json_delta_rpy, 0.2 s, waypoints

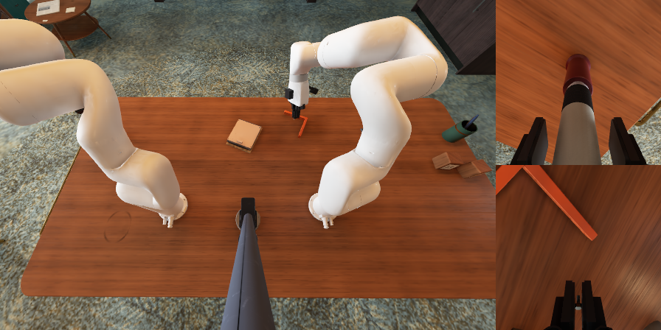R 485 -229 121, -41 -11 -91, -82 -40 42, 5. L 437 674 197, 0 0 -100, -53 85 0, 52. Camera -100 0 786, 42 0 -91, 0 -100 0

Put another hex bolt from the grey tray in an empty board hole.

{"right": {"position": {"x": 6.6, "y": 53.1, "z": 1.6}, "rotation": {"roll": 6.5, "pitch": -4.8, "yaw": 13.0}, "grip": 0.00}, "left": {"position": {"x": 0.0, "y": 0.0, "z": 0.1}, "grip": 0.57}}
